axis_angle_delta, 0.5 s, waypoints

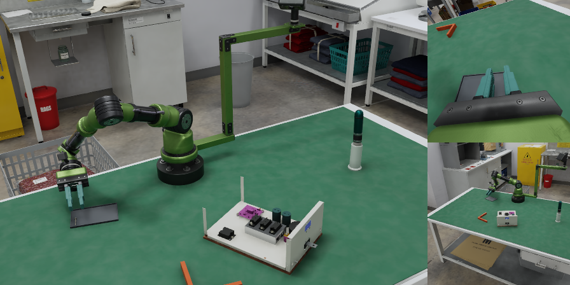R 90 -395 57, 88 -17 -44, -19 -98 1, 24. Camera 1417 -569 905, -79 40 -46, 47 88 -4

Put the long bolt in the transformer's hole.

position: -0.6 -0.9 -2.5; rotation: 0.01 -0.21 -0.98 5.8
